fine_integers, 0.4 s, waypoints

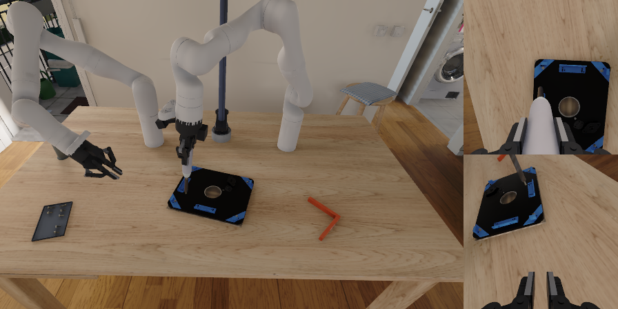R 420 -368 136, 7 70 -71, 89 -36 -27, 13. L 463 -93 263, 0 -11 -99, -98 21 -3, 30. Camera 1072 28 783, -77 2 -64, 0 100 4
41987,-36788,13649,-21004,-12614,-5984,1300,46262,-9307,26339,19298,-23941,1299,2957

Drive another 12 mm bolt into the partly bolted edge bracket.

43032,-39456,12923,-23163,-9641,-4194,1000,48903,-1991,22970,21488,-22861,71,22
